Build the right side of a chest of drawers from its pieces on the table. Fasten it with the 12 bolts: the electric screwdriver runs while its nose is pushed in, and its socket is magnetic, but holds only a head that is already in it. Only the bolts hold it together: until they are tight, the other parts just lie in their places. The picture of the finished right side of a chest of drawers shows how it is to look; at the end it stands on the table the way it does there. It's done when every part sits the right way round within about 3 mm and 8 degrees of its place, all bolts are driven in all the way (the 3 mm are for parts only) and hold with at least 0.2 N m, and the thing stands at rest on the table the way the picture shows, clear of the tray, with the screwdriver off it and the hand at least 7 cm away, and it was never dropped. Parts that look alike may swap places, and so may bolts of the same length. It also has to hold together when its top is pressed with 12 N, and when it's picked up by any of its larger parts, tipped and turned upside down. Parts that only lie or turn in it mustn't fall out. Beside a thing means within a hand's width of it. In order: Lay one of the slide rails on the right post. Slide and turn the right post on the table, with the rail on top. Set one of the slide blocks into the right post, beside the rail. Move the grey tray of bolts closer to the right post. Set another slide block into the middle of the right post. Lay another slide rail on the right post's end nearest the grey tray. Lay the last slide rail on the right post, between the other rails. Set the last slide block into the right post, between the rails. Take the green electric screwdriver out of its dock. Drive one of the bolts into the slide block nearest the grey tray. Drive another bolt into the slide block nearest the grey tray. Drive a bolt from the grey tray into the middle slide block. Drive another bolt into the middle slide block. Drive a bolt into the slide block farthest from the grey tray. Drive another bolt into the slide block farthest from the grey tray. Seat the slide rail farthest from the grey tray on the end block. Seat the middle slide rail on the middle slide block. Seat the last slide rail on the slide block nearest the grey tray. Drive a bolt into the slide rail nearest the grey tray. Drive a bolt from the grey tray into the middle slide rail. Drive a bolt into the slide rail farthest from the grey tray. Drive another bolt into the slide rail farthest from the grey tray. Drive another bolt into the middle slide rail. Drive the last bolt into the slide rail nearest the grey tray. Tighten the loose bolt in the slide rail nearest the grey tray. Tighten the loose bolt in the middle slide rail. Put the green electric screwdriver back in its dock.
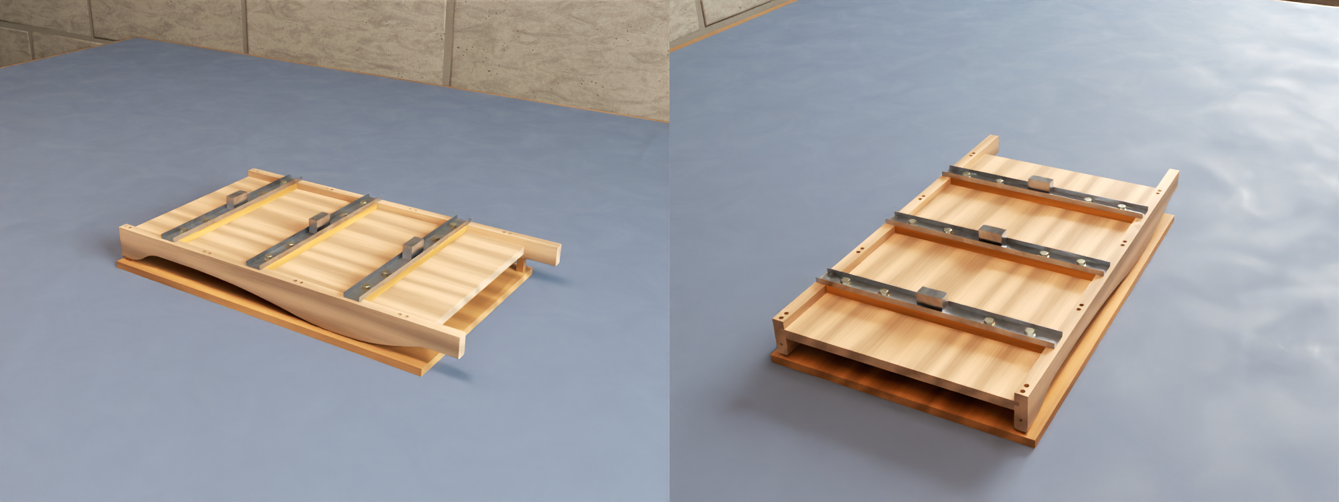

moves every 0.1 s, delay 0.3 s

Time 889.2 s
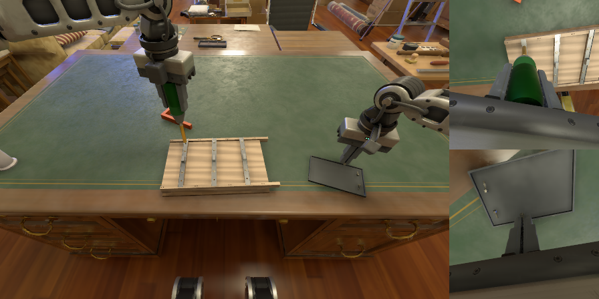C551 R587610331500600500405500532001e622545268 L470574345501600499595499470037e415518298 E500550

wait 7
R500495499 L500500500
R498489499
R493485499499502502500 L500501500
R486485499497505503500
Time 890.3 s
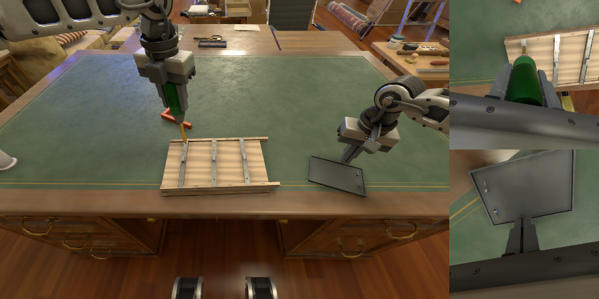C551 R587610331500600500405500532001e622545268 L471574345501600499595499470037e415518298 E500550

R475488499496508505500 L500500500
R466491498495511507500 L499499500
R458493499494513509500 L500499499
R454495500493514510500 L501499499
